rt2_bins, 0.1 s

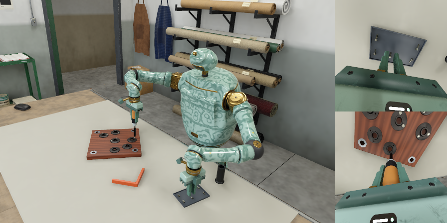R 468 -228 165, 1 0 -100, 1 -100 0, 31. L 541 342 34, -1 0 -100, -98 18 1, 15. Base. Camera 1249 939 863, -61 -68 -42, -75 66 4

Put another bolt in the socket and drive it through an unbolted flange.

0 128 128 126 128 128 128 254 128 128 128 128 128 128 221 128 128 128
